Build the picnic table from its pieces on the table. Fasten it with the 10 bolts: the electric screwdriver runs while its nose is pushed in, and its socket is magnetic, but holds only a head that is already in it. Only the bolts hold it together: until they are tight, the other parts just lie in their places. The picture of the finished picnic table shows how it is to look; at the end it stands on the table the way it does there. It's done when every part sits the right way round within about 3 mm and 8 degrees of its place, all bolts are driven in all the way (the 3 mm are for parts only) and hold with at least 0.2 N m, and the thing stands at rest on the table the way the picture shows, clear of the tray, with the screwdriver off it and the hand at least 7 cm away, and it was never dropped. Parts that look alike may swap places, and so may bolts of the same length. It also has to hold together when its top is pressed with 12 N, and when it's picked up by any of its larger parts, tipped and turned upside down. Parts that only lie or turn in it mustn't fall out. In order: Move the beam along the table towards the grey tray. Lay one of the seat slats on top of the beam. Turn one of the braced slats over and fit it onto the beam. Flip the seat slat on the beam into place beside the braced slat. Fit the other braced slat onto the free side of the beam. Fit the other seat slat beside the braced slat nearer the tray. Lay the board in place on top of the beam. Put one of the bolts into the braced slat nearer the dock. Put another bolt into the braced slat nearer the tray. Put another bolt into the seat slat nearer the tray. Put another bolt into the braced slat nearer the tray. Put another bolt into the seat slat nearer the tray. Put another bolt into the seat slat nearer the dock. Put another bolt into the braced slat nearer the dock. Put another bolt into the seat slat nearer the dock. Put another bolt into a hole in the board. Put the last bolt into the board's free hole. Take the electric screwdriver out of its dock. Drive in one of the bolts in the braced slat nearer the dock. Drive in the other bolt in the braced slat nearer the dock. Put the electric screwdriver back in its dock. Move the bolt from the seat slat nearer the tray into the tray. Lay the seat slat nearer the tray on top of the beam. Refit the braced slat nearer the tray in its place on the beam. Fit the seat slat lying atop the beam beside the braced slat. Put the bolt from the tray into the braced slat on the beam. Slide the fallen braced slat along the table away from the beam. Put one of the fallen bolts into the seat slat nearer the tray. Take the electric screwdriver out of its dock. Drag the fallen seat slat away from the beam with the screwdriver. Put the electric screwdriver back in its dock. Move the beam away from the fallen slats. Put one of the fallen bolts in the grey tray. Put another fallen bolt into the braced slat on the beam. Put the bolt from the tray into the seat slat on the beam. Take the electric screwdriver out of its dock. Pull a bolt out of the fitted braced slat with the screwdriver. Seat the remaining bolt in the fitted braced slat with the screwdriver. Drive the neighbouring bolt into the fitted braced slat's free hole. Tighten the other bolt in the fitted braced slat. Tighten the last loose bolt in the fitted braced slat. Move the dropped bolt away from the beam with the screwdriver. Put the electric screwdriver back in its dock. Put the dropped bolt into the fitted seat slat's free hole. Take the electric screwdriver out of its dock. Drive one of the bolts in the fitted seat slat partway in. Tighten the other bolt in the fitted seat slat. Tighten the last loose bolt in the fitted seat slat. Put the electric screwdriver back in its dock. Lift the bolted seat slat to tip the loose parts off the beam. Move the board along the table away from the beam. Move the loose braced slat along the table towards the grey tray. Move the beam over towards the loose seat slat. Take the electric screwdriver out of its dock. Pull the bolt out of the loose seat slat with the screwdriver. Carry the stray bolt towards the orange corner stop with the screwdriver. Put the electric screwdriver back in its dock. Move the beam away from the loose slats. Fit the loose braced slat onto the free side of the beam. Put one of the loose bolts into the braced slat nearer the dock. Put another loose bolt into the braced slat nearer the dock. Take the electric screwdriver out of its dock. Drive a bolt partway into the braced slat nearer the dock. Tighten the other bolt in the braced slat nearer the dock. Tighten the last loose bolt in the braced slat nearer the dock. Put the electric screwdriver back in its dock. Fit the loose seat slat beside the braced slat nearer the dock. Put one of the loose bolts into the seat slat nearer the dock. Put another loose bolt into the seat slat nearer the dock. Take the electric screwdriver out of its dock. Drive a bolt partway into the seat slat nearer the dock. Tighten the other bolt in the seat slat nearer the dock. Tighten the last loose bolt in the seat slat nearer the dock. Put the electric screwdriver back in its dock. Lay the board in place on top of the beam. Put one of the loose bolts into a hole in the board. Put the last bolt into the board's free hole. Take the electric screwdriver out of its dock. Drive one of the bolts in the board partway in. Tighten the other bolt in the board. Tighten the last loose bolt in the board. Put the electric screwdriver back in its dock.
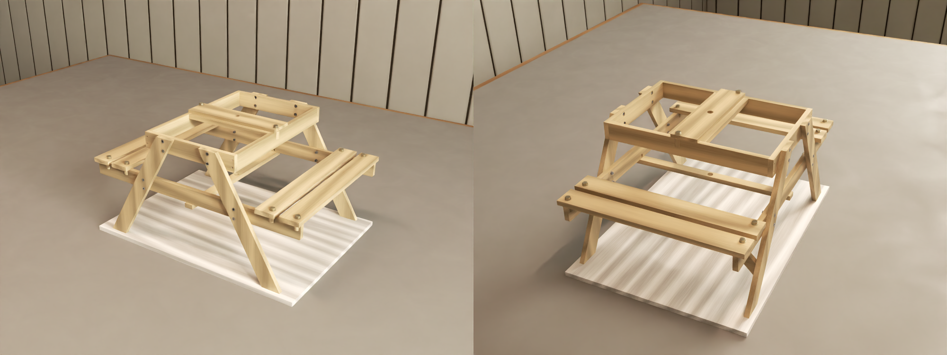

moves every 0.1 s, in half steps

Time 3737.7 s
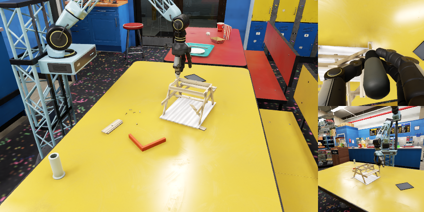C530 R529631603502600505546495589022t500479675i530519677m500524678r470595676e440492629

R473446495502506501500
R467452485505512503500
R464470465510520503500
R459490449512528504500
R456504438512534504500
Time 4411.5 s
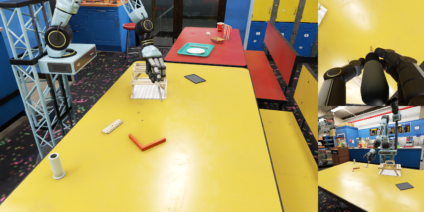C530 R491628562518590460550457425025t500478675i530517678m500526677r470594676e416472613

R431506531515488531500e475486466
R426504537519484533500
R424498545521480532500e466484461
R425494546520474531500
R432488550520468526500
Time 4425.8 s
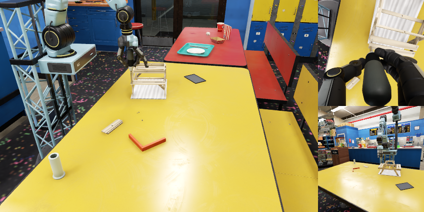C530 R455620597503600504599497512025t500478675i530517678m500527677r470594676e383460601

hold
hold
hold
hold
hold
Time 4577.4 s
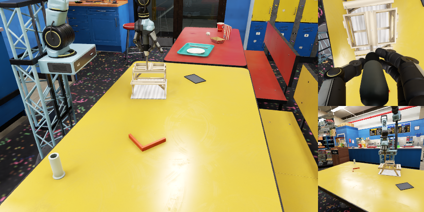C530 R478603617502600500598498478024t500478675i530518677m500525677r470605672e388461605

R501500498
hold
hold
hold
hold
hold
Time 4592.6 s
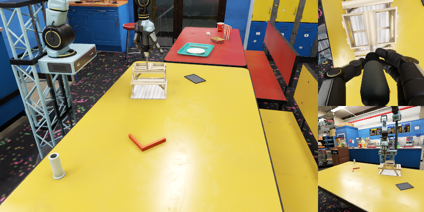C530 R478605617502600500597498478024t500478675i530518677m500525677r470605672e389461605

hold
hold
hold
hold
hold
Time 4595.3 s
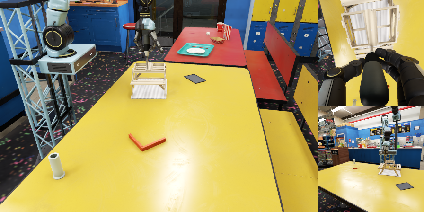C530 R478604621500599487597497478024t500478675i530518677m500525677r470605672e392462608

R510508544464500508500
R512510545464500508500
R509508534469498506500
R505500516
R501490498499500502500
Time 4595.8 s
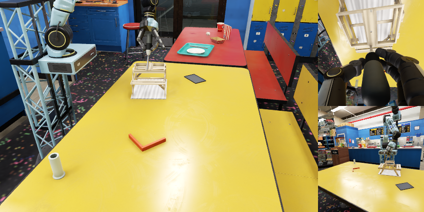C530 R481605630494592461598497479024t500478675i530519677m500525678r470605672e405467618

R499480488507500499500
R500482491506500497500
R497490496504500497500
R498496499
hold
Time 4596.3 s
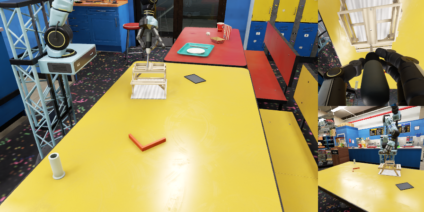C530 R481603628495593465598497479024t500478675i530519677m500525677r470605672e402465616

hold
hold
Ri500481492
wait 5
R500494504503500499500
R500488509507500499500
R501484519513500498500
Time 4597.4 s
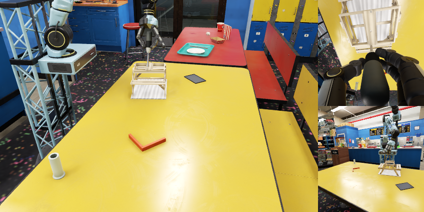C530 R481601630496595468598497479024t500478675i530519677m500525677r470605672e401465615

R502484530518500496500
R504484543525502495500
R507484551532502495500
R508490549533502493500
R506498544531500494500
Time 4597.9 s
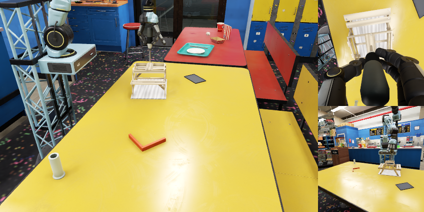C530 R482599642500600492597498477024t500478675i530519677m500525677r470605672e395463612

R504504534522500496500
R505508521513500498500
R502510513507500499500
R499508506
hold
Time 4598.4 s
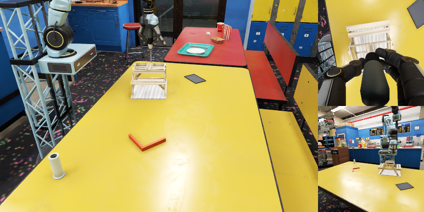C530 R483601647501600501597499477024t500478675i530519677m500525677r470605672e396463611

hold
R500498500
hold
hold
hold
hold
hold
hold
hold
hold
hold
hold
hold
hold
hold
hold
hold
hold
hold
hold
hold
hold
hold
hold
hold
hold
hold
hold
Rt500522491
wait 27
R502498505499500497500
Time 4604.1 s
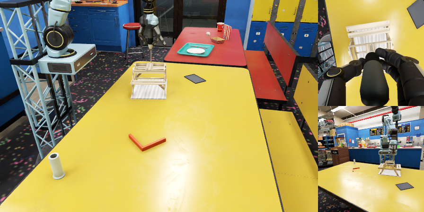C530 R483602647502600501597499477024t500478675i530518677m500525677r470605672e396463611

R503500511
hold
hold
hold
hold
hold
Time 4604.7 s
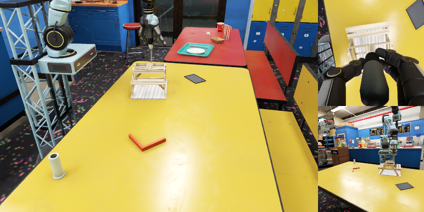C530 R484602648502600500597498477024t500478675i530518677m500525677r470605672e397463612

hold
hold
hold
hold
hold
R497498501
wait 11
R498498499
R498500499
R500502500
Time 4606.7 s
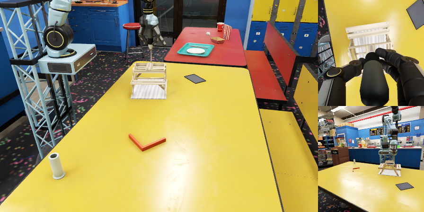C530 R483602648502600500597498477024t500478675i530518677m500525677r470605672e397463612

R500502500
R500500500
R498500499500508500500
R498498499500522500500
R497498501501532498500
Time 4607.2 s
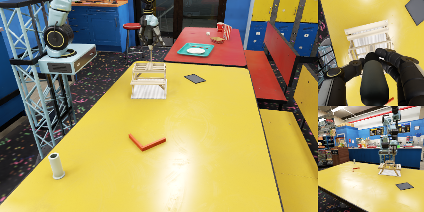C530 R483603648502600500594498467024t500478675i530518677m500525677r470605672e397463612

R496498503501536498500
R496498503500538500500
R496496503500536500500
R496496503500536500500
R496496503500536500500
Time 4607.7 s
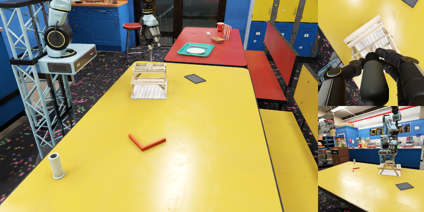C530 R482603649503600499579497439024t500478675i530518677m500525677r470605672e396463614

R499498502500522500500
R500498500500494500500
R499496497500470500500
R502496496500462500500
R502498496500462500500
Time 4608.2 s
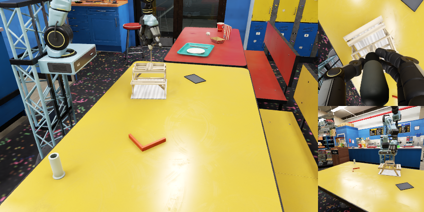C530 R482603649503600499586497448024t500478675i530518677m500525677r470605672e396463614

R502498496500464500500
R503498495501464498500e506500485
R504498497501464498500
R504498497502464501500
R503498499500464500500
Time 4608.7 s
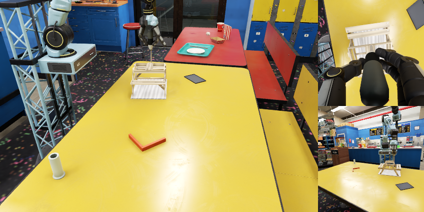C530 R483603648503600501598498481024t500478675i530518677m500525677r470605672e397463611

R504498497500464500500
R504498497500464500500
R504498497500464500500
R503498499500464500500
R503496499500464500500
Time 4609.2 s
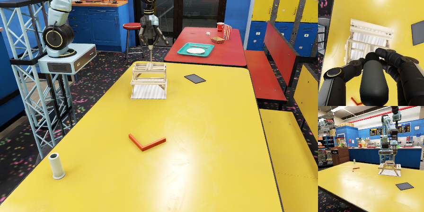C530 R484603648502600501599497515024t500478675i530518677m500525677r470605672e399464609

R504496500500464500500
R503498499502478501500
R500498500502508501500
R497496501500530500500
R495496502500536500500
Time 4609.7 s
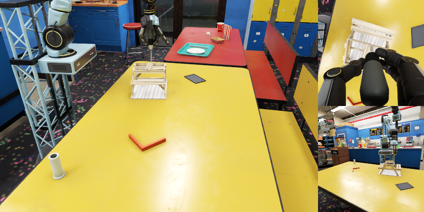C530 R484603648502600502599498515024t500478675i530518677m500525677r470605672e399464609

R496498500500536500500
R496498500500536500500
R496498503500536500500
R496498503500536500500
R497500501500530500500m500479492
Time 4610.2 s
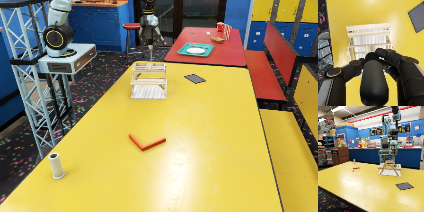C530 R483603648502600501599498484024t500478675i530518677m500525677r470605672e398463611

R498498499500516500500
R498498499
hold
hold
hold
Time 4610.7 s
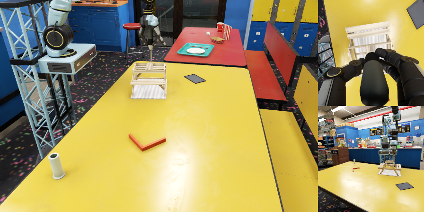C530 R483603648502600500597498477024t500478675i530518677m500525677r470605672e397463611

hold
hold
hold
hold
hold
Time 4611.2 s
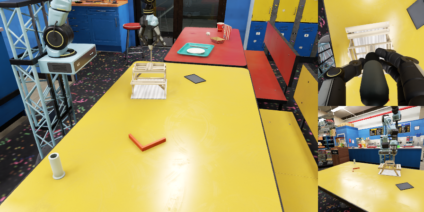C530 R483603648502600500597498477024t500478675i530518677m500525677r470605672e398463611

hold
hold
hold
hold
hold
hold
hold
hold
hold
hold
hold
hold
hold
hold
hold
hold
Rt500523490
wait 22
R500500500
hold
hold
hold
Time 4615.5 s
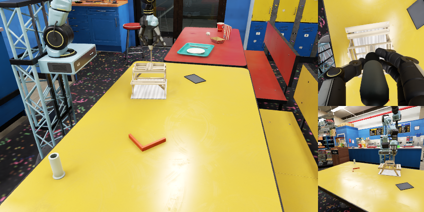C530 R483603648502600500597498477024t500478675i530518677m500525677r470605672e398463611

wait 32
R498498499
R498500499
hold
hold
hold
hold
hold
hold
hold
hold
hold
hold
hold
hold
hold
hold
hold
hold
hold
hold
R500500500
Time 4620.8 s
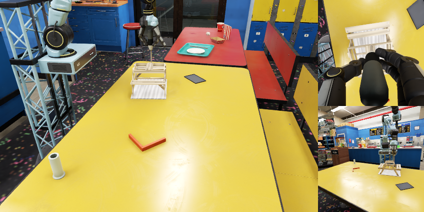C530 R483604648502600500597498477024t500478675i530518677m500525677r470605672e398463611

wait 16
R500502500
R500506500
R500508500
R500510500
hold
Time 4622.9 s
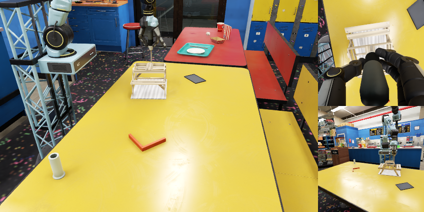C530 R483604648503600501597498477024t500478675i530518677m500525677r470605672e398464612

Ri500481492
hold
hold
hold
hold
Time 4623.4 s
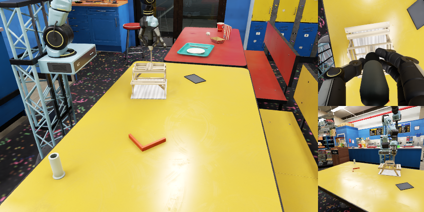C530 R483605648503600501597498477024t500478675i530518677m500525677r470605672e398464611

hold
hold
hold
hold
R498502499
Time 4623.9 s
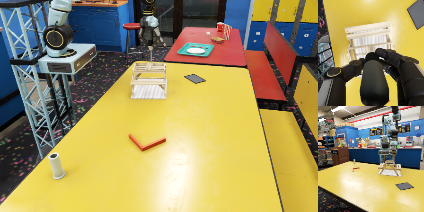C530 R483605648503600501597498477024t500478675i530518677m500525677r470605672e399464612

R498498499
hold
hold
hold
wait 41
R501502498
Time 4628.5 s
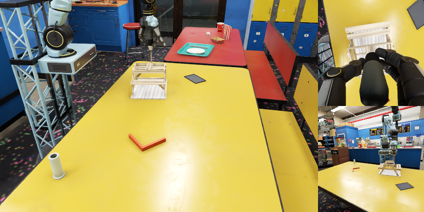C530 R483604648503600501597498477024t500478675i530518677m500525677r470605672e398463611

R501506498
R500510500
R500510500
hold
R499506497
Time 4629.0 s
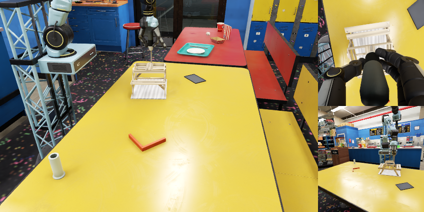C530 R483605648503600501597498477024t500478675i530518677m500525677r470605672e399464611

hold
R500506500
hold
hold
hold
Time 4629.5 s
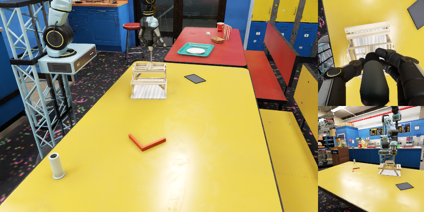C530 R483605648503600501597498477024t500478675i530518677m500525677r470605672e399464611

hold
hold
hold
Rm500479493
hold
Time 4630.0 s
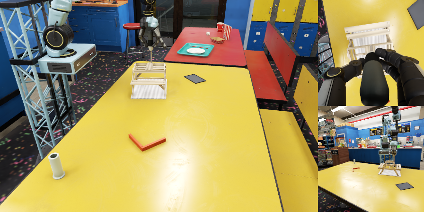C530 R483605648503600501597498477024t500478675i530518677m500525677r470605672e399464611

R498500499
R498496499
hold
R500500500
hold
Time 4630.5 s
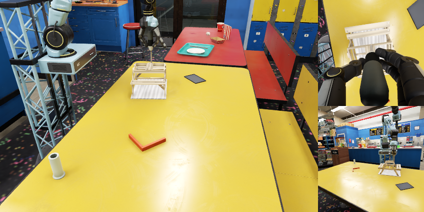C530 R483605648503600500597498477024t500478675i530518677m500525677r470605672e398464611

hold
hold
R500500500
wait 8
R500504500
R500506500
hold
R498506499
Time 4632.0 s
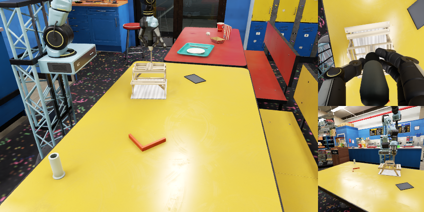C530 R483605648503600501597498477024t500478675i530518677m500525677r470605672e399464612

hold
R500506500
R500506500
R500506500
hold
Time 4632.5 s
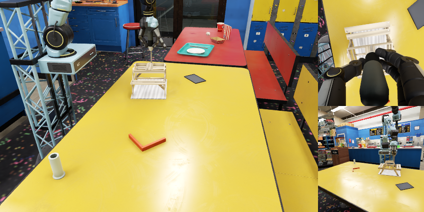C530 R483606648503600501597498477024t500478675i530518677m500525677r470605672e399464612

R500506500
R500508500
hold
hold
hold
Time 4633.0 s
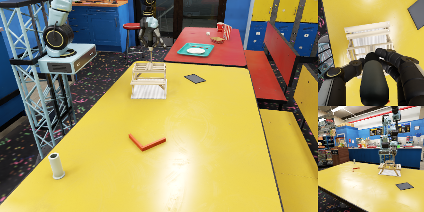C530 R483606648503600501597498477024t500478675i530518677m500525677r470605672e399464612

hold
hold
hold
hold
hold
hold
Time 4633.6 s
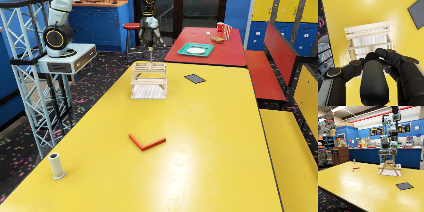C530 R483606648503600501597498477024t500478675i530518677m500525677r470605672e399464612

Re500502513
hold
R499506502
hold
hold
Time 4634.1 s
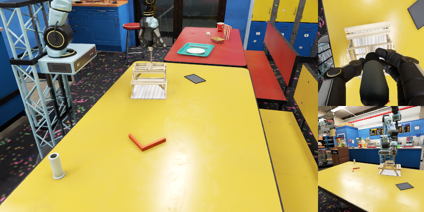C530 R483606648503600501597498477024t500478675i530518677m500525677r470605672e399464613

hold
hold
hold
hold
hold
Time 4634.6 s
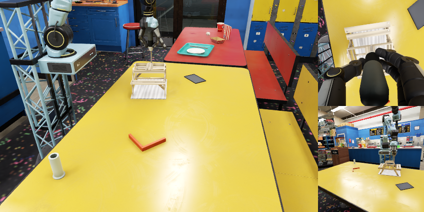C530 R483606648503600501597498477024t500478675i530518677m500525677r470605672e399464613

hold
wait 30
R499502497500500500500
R499496497
R496500486510500498500
R492506473523500494500
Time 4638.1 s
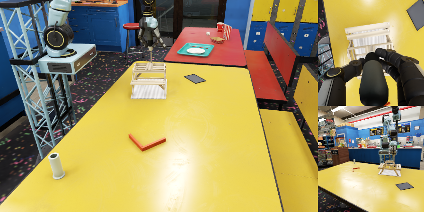C530 R483605647504600506597498477024t500478675i530518677m500525677r470605672e397463612

R489508460531500494500
R490510459533500493500m500479492e479494471
R492514460533500493500e488496480
R492516460533500493500e498500478
R494512465528502495500
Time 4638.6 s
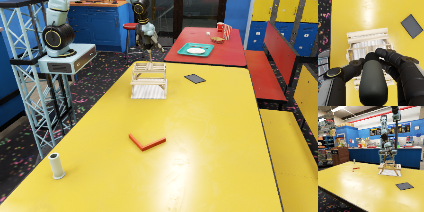C530 R481607638510594533597498477024t500478675i530518677m500525677r470605672e392461604

R497504480515502497500
R499492497503500499500
R501480507495500502500
R502478508492500502500
R503486504
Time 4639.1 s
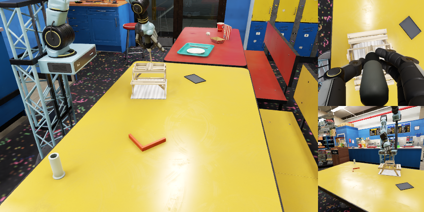C530 R481605637511593535597498476024t500478675i530518677m500525677r470605672e390461604

hold
hold
hold
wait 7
R498496499498500499500
R498492495497500501500
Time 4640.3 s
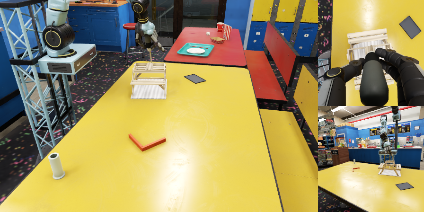C530 R481605637511593535597498476024t500478675i530518677m500525677r470605672e390461604

R498488487493500501500
R496484473486500504500
R495480459478498507500
R496478448471498507500
R494482443468498508500
